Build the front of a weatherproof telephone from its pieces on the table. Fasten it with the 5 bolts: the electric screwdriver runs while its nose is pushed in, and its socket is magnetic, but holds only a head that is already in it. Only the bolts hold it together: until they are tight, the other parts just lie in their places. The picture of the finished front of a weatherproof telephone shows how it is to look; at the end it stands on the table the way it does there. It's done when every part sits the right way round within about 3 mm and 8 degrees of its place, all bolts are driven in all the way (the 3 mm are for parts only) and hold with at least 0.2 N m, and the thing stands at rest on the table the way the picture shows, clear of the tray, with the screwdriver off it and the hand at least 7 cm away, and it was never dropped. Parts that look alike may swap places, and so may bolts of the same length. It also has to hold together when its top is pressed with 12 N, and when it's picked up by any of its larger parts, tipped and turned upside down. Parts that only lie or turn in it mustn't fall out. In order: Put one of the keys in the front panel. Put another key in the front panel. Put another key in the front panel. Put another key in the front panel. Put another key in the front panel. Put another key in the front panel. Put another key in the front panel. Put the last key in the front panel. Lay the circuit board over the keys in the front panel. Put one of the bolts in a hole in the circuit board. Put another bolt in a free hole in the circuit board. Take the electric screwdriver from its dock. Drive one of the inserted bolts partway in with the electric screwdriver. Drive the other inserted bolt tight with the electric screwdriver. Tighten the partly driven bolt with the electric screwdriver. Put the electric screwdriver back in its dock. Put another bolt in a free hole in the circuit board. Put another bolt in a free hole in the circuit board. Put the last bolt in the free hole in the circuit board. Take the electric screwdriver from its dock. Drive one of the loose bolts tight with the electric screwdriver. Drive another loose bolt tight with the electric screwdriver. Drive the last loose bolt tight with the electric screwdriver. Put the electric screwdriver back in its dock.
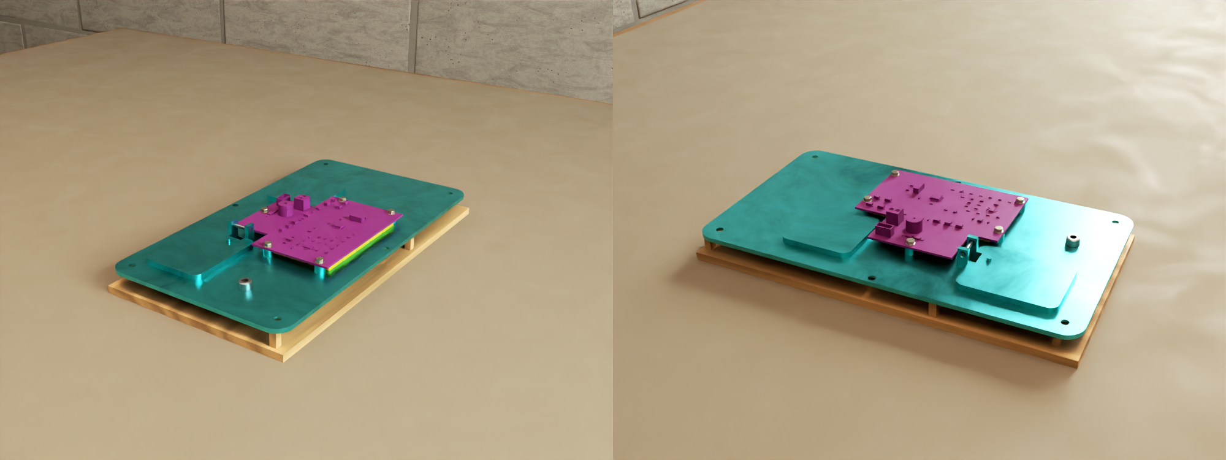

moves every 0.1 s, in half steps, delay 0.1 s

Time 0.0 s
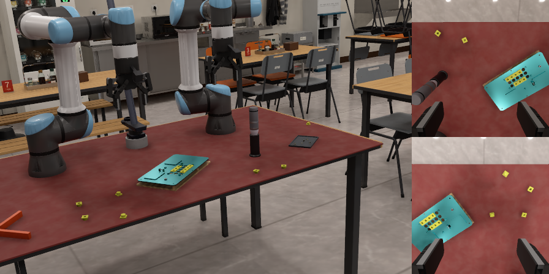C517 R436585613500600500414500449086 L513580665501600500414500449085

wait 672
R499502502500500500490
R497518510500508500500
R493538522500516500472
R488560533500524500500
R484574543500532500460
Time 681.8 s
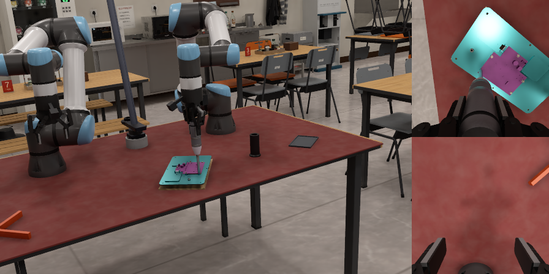C517 R365612624499600500414499449081 L484619647501600499449501586036

hold
L503506500
L502506501
hold
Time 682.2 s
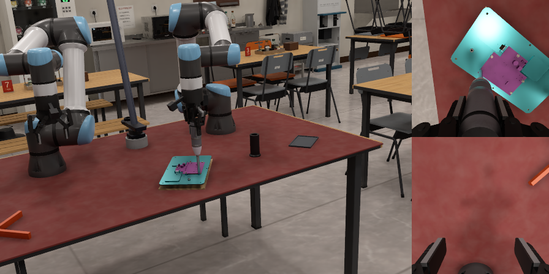C517 R365612624499600500414499449081 L484619647500600500449500586036

L499506502
hold
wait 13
L502506501
hold
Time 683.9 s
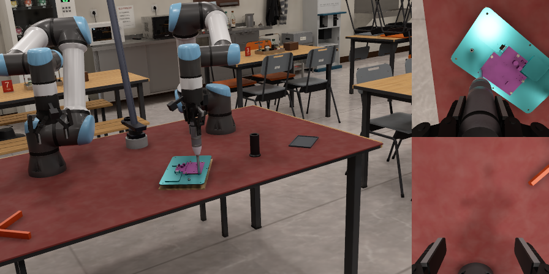C517 R365612624499600500414499449081 L484619647500600499449501586036

L499506502
L497508500
L497508498
L500506497
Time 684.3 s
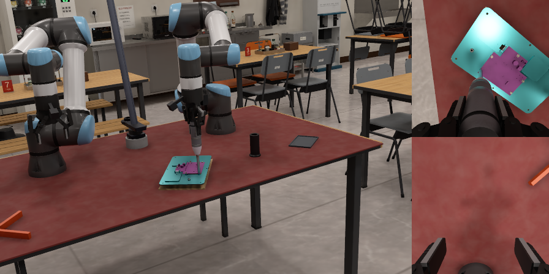C517 R365612624499600500414499449081 L484619647501600499449501586036

L503506500
hold
L503506502
L499506502
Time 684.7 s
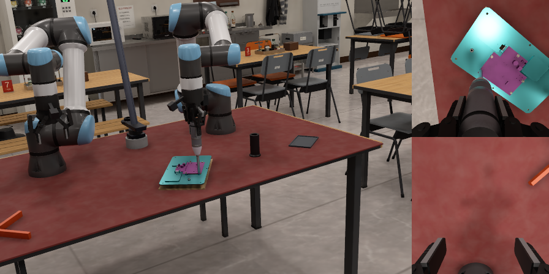C517 R365612624499600500414499449081 L484619647500600500449500586036

hold
hold
hold
hold
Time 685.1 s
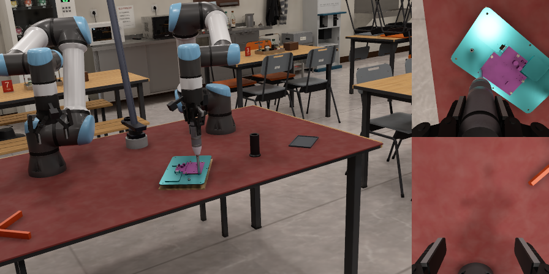C517 R365612624499600500414499449081 L484619647500600499449501586036

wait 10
L500506500
L500502500
L501498498
L501498498
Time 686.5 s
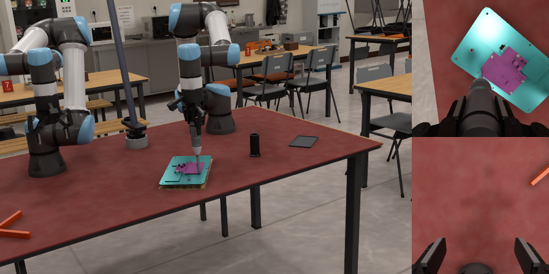C517 R365612624499600500414499449081 L484619647500600499449501586036

L501498498
L500498500
hold
L500498503
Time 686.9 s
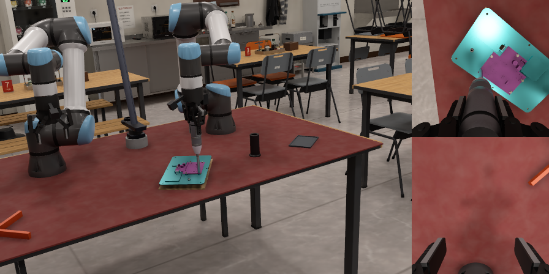C517 R365612624499600500414499449081 L484618647500600500449500586036

L499498504
L498498503
L496500502
hold
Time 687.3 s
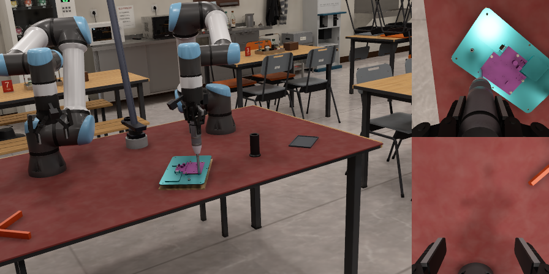C517 R365612624499600500414499449081 L484618647500600499449501586036

L500498500
L501496498
L501492498
L501492498
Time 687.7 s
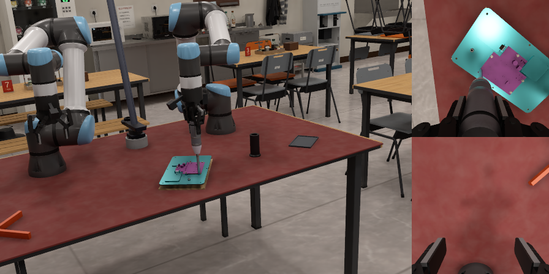C517 R365612624499600500414499449081 L484618647501600499449501586036

L501496498
L501502498
L500504500
hold
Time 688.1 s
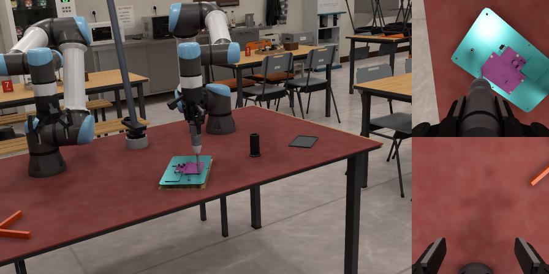C517 R365612624499600500414499449081 L484618647500600500449500586036

L500502500
hold
hold
hold
L500504500
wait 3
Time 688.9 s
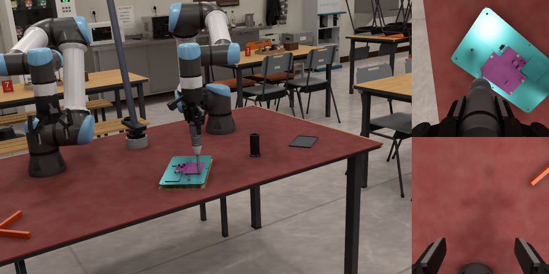C517 R365612624499600500414499449081 L484619647500600500449501586036

hold
L500504500
hold
hold
L500504500
hold
L500506500
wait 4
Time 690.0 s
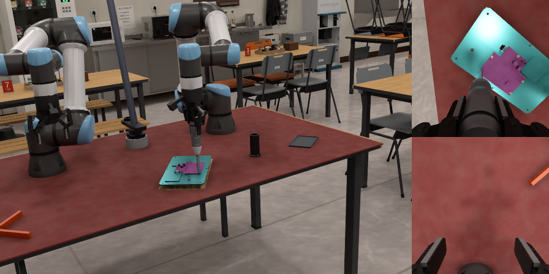C517 R365612624499600500414499449081 L484619647500600500449500586036

hold
L500506500
hold
hold
L500506500
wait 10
L499504502
L499492502
L499480502
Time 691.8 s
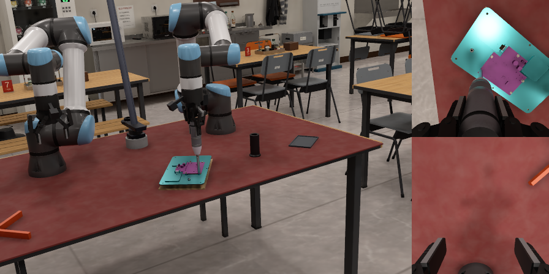C517 R365612624499600500414499449081 L484619647500600499449501586036

L492466504
L482454511
L458468526
L439490540
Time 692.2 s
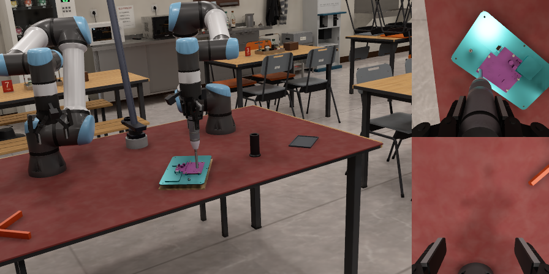C517 R365612624499600500414499449081 L482613648500600499449501586036

L431502544
L434500543
L448498534
L461500523
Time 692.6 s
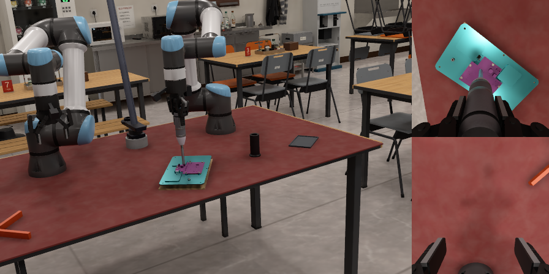C517 R365612624499600500414499449081 L468612657501600499449501586036

L475500514
L486500509
L491498506
hold
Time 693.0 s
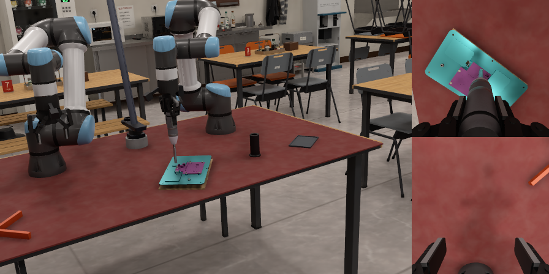C517 R365612624499600500414499449081 L462613661500600499449501586036

hold
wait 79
L502500501
L506510502
L509518504
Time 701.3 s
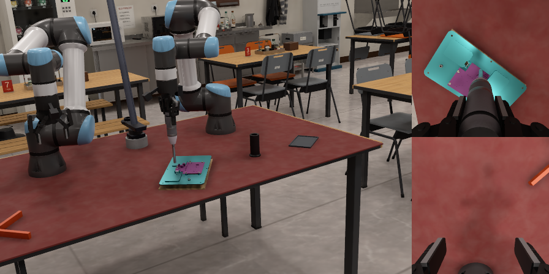C517 R365612624499600500414499449081 L462613661500600499449501586036

L508518503
L503510502
L502506501
L502504501
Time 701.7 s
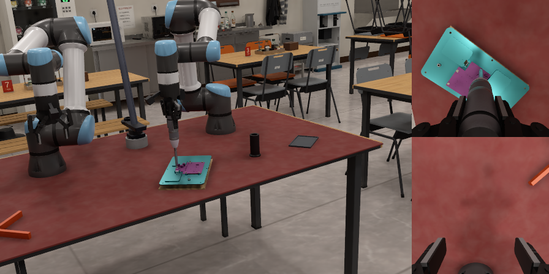C517 R365612624499600500414499449081 L463616662500600499449501586036

L500504500
L500504500
L500506500
hold
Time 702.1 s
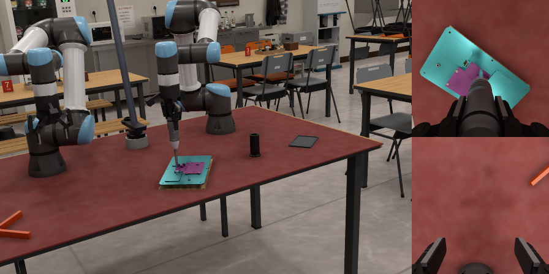C517 R365612624499600500414499449081 L463617662500600499449500586036

L500506500
L500508500
L500508500
L502508501
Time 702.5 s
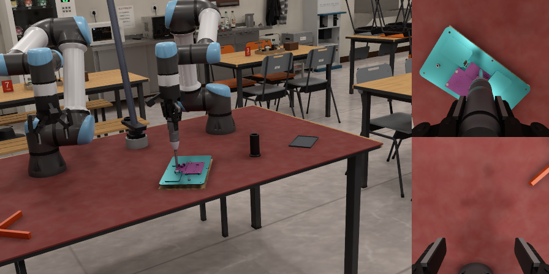C517 R365612624499600500414499449081 L463618662500600500449500586036

hold
hold
hold
L500506500
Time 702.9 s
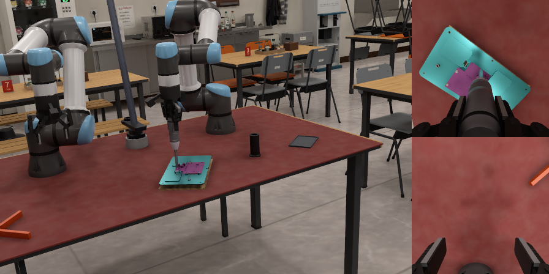C517 R365612624499600500414499449081 L463618662500600499449501586036

L500508500
hold
hold
hold
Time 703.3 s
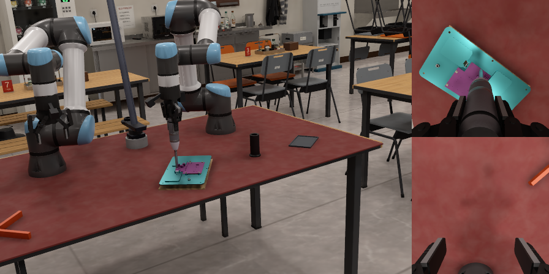C517 R365612624499600500414499449081 L463618662500600499449501586036

hold
hold
L500508500
hold
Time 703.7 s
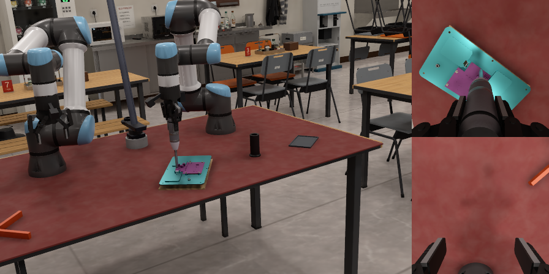C517 R365612624499600500414499449081 L463619662500600499449500586036

hold
hold
hold
hold
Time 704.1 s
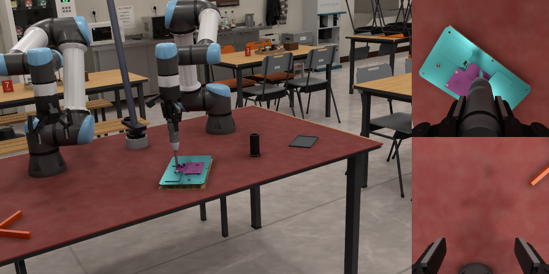C517 R365612624499600500414499449081 L463619662500600500449500586036

L502508501
hold
hold
hold
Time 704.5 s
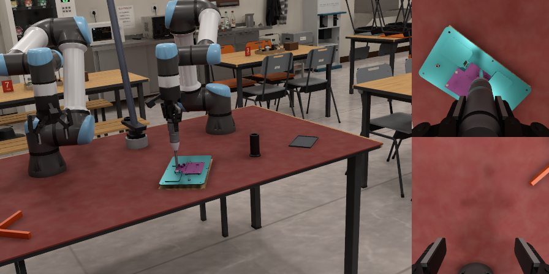C517 R365612624499600500414499449081 L463619662500600499449501586036

L499508502
hold
L500506500
hold
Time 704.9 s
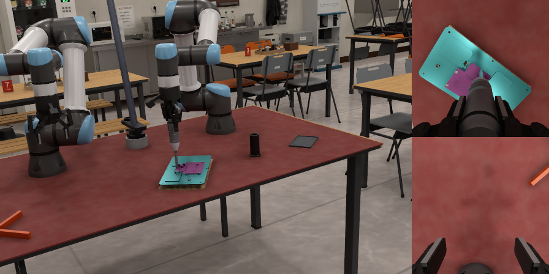C517 R365612624499600500414499449081 L463619662500600499449501586036

hold
hold
hold
hold
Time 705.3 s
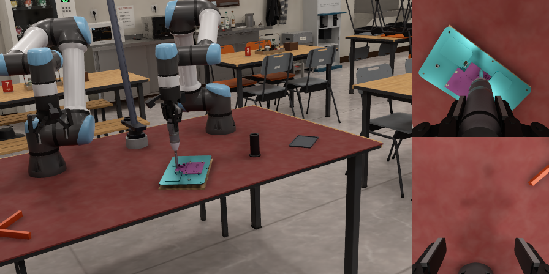C517 R365612624499600500414499449081 L463619662500600499449501586036

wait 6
L502502501
L500490503
L504476505
L507462510
L516462522
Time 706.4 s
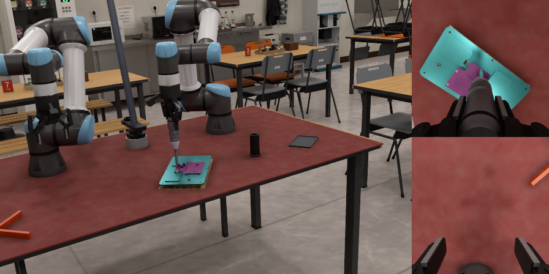C517 R365612624499600500414499449081 L464617662500600499449501586036

L533480539
L543494546
L536498539
L524498528
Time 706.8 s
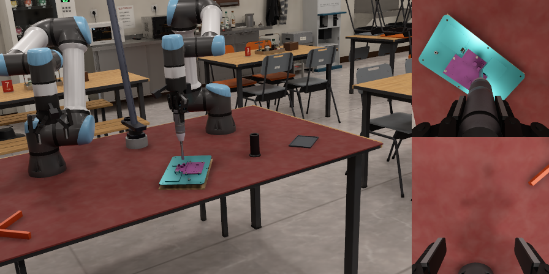C517 R365612624499600500414499449081 L470612670500600499449501586036

L514498518
L507498510
hold
hold
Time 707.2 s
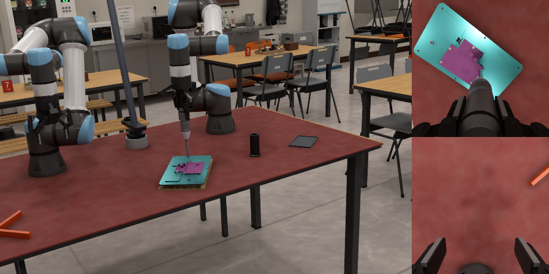C517 R365612624499600500414499449081 L474612674500600499449501586036

hold
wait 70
L503500502499500502500
L510504510494500505500
L515508516490500507500
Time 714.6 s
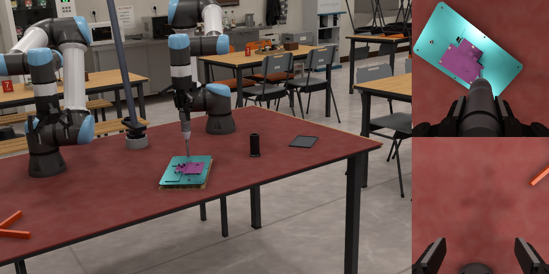C517 R365612624499600500414499449081 L474613675499600498449501586036

L517508517489500509500
L517508517490500507500
L517508517491500509500
L515506516491500509500
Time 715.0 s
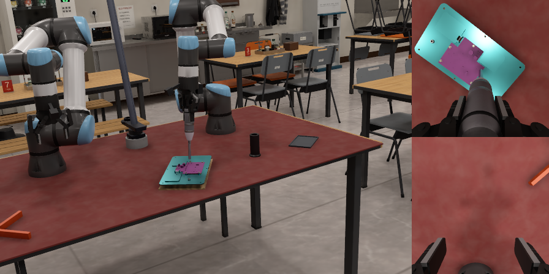C517 R365612624499600500414499449081 L478615679493599490449505586036

L509504511494500505500
L507502508496500502500
hold
hold
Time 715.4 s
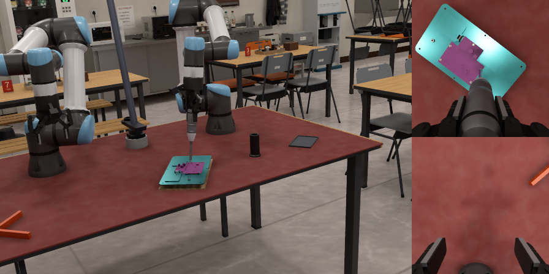C517 R365612624499600500414499449081 L480616681489598486449506586036

hold
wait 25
L498500499
L497502498
L498502499
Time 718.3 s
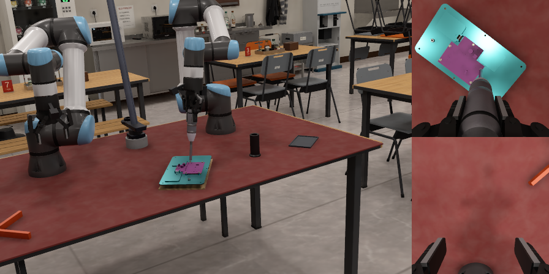C517 R365612624499600500414499449081 L480617680489598486449506586036

L500502500499500502500
hold
L500500500
hold
